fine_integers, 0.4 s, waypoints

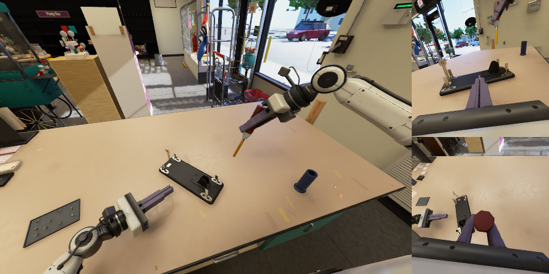R 522 -274 258, 42 45 -79, 30 -89 -35, 30. L 465 48 57, 51 -84 -20, -85 -52 0, 2. Base. Head -14 40. Camera 153 -21 564, 75 -19 -64, -25 -97 0
52174,-27383,25769,-26055,-2868,-6852,3047,46467,4814,5661,17819,-9990,14605,154,0,0,0,-2501,6923

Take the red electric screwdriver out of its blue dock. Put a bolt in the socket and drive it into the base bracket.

52412,-22021,23369,-25348,-3844,-5987,7,46459,4828,5709,17812,-9982,14611,23,1,3,4,-2499,6922
